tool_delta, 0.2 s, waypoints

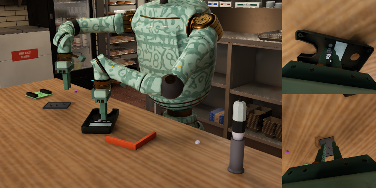R -342 405 1522, 0 100 0, -8 0 -100, 22. L -159 481 1327, 0 100 -1, -8 -1 -100, 15. Base. Camera 1266, -1 28 96, 100 2 0

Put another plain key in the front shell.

R500500500501500500500 L503502505513500500485 B500500500
